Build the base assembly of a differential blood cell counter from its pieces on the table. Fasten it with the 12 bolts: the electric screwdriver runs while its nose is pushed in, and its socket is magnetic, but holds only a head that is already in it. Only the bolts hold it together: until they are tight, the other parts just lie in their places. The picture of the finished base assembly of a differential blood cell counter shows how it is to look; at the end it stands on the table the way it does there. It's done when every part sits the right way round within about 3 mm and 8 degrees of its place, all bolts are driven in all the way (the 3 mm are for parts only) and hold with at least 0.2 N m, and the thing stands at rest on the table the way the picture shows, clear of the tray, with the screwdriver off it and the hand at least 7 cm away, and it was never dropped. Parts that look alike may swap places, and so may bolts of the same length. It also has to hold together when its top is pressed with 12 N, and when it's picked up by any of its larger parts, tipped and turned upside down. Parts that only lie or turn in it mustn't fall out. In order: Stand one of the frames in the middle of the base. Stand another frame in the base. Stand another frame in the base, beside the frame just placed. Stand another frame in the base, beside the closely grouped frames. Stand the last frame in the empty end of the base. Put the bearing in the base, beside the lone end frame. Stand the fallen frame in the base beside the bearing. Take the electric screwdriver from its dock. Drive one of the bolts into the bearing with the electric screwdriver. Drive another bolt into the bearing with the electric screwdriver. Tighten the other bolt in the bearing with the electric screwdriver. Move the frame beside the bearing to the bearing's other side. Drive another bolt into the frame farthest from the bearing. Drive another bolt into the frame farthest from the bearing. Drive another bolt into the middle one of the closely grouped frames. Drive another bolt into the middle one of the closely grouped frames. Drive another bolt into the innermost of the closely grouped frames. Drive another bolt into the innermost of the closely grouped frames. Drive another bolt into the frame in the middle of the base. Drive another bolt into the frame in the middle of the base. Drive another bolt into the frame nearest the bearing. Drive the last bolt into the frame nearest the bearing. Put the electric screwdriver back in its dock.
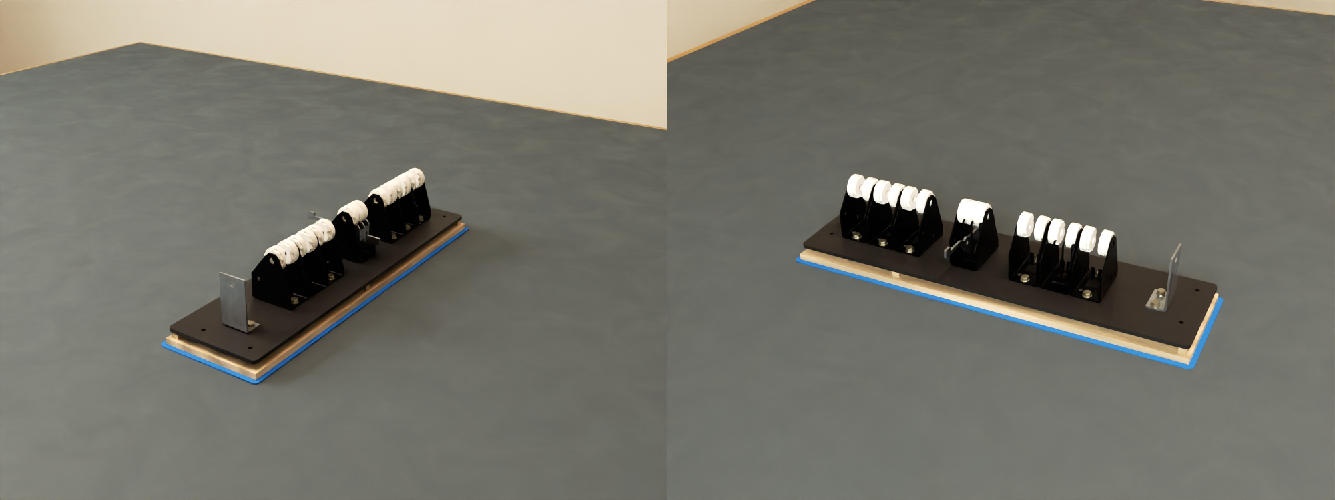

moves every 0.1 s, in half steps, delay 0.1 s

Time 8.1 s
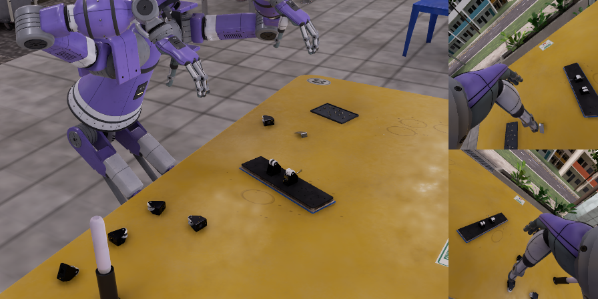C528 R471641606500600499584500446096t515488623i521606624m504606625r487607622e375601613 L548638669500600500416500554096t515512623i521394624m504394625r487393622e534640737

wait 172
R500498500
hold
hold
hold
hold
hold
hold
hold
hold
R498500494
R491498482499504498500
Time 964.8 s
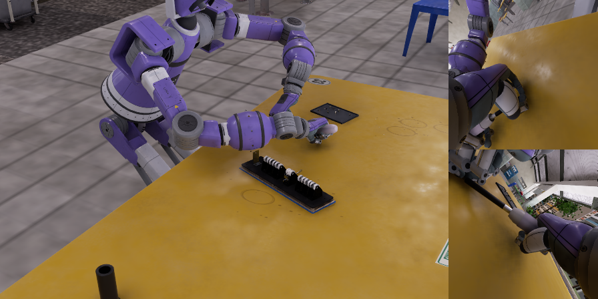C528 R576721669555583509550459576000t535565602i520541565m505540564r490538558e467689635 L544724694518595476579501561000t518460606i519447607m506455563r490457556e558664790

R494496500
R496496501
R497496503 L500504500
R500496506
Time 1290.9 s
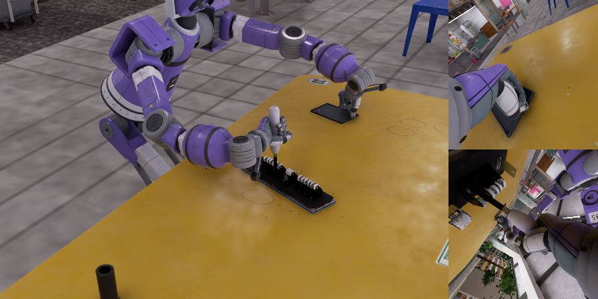C528 R545681617595500530470501595000t535564602i520540565m505539565r490537558e451681623 L606724724499600505513505401000t518459605i519446607m507455563r490457556e555659744

R503502497
hold
R503502497
hold
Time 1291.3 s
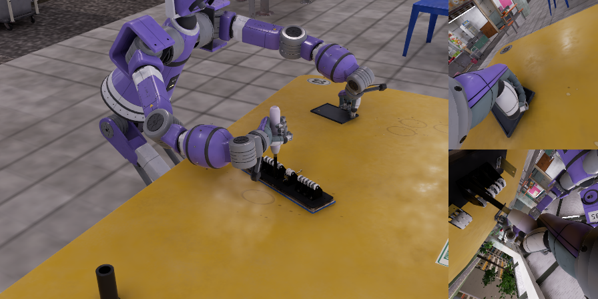C528 R545681617595501530470501595000t535564602i520540565m505539565r490537558e451681623 L606724724499600505513505401000t518459605i519447607m507455563r490457556e555659744

R504502499
hold
R504502499
R504502501
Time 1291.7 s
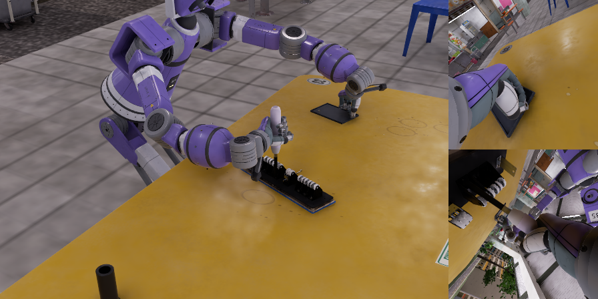C528 R546681617595501530470500595000t535564602i520540565m505539565r490537558e452681623 L606724724499600505513505401000t518459605i519446607m507455563r490457556e555659744

hold
R504502501
R502502501r499507496
R503502503
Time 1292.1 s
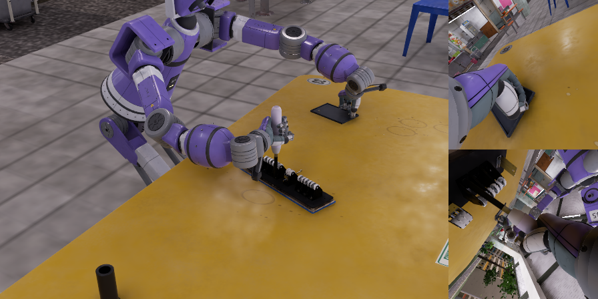C528 R546681617595502530470500595000t535564602i520540565m505539565r490537558e452681623 L606724724499600505513505401000t518459605i519446607m507455563r490457556e555659744

Lt501496498
R501502504r500507495
hold
R501502502
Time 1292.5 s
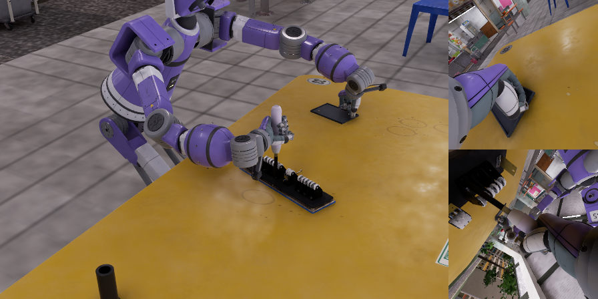C528 R546681618595502530470501595000t535564602i520540565m505539565r490538559e451681623 L606724724499600505513505401000t518459605i519446607m507455563r490457556e555659744

R501502502 Li500503499
R499502502
hold
R499502502
R498500499
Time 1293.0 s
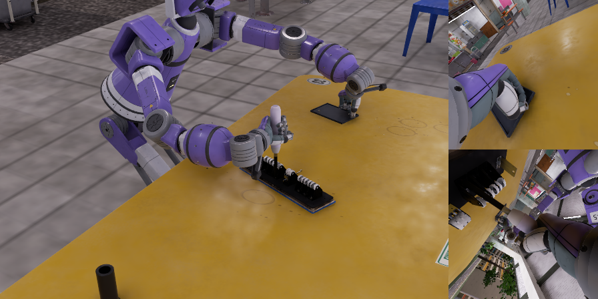C528 R546681618595501530470502595000t535564602i520540565m505539565r490538559e451681623 L606724724499600505513505401000t518459605i519447607m507455563r490457556e555659744

R496496493
R498494492
hold
hold
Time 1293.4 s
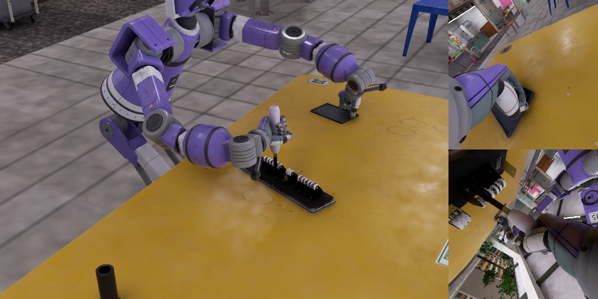C528 R545680617595500530470501595000t535564602i520540565m505539565r490537558e451681623 L606724724499600505513505401000t518459605i519446607m507455563r490457556e555659744

Rr499507494
hold
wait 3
R500502500
R502506501
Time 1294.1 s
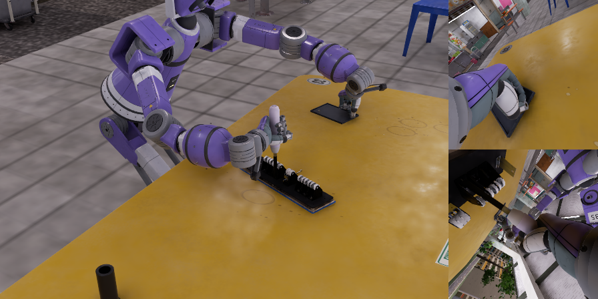C528 R545680617595500530470501595000t535564602i520540565m505539565r490537558e451681623 L606724724499600505513505401000t518459605i519446607m507455563r490457556e555659744

R502508501r499507495
R503510503
R502512501
R504514501
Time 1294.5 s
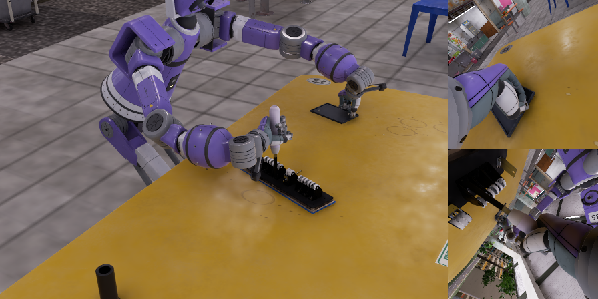C528 R545681618595500530470501595000t535564602i520540565m505539565r490537558e451682623 L606724724500600505513505401000t518459605i519447607m507455563r490457556e555659744

R502514501r500507495
R502514501i500507493
R500514500
R502514499
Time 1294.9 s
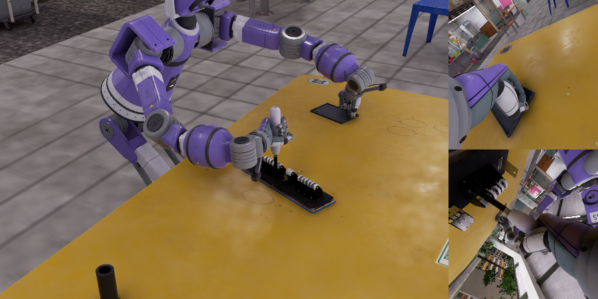C528 R546682618595501530470501595000t535564602i520540565m505539565r490537558e451682624 L606724724500600505513505401000t518459605i519447607m507455563r490457556e555659744

hold
Rm500508494
R500514500
hold
